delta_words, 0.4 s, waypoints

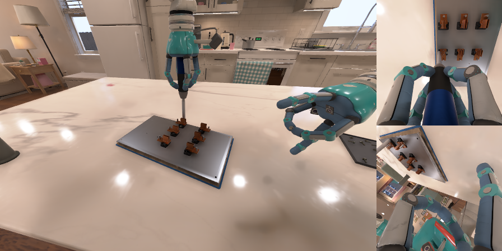R 210 154 208, -81 57 -10, 12 0 -99, 0, tips 0 -5 110, 76 0 122, 0 6 110, -76 0 122. L -15 107 377, 0 100 -1, 32 -1 -95, 23, tips 0 19 122, 18 0 122, 0 -18 121, -19 0 121. Base. Camera 262, 0 56 83, 100 0 0

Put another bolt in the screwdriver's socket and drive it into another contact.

R left 4 tipaway 0t500504497i500500500m500494496r500500500 L down 3 tipaway 0 close 14t500472482i461499467m498538469r540499460 B500500500
